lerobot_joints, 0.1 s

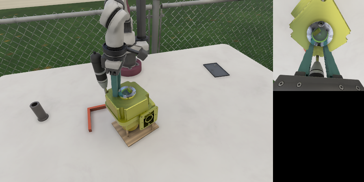R joints 11 34 77 -31 84 79, 442 -114 208, -5 -9 -99, 92 -39 -2, 26. Camera 866 -125 561, -74 15 -65, 22 97 -4
{"j1.pos": 11.4, "j2.pos": 33.9, "j3.pos": 77.2, "j4.pos": -30.7, "j5.pos": 84.2, "j6.pos": 79.0, "grip.pos": 33}

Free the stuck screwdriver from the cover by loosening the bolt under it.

{"j1.pos": 11.9, "j2.pos": 34.9, "j3.pos": 77.5, "j4.pos": -28.9, "j5.pos": 83.1, "j6.pos": 78.5, "grip.pos": 33}
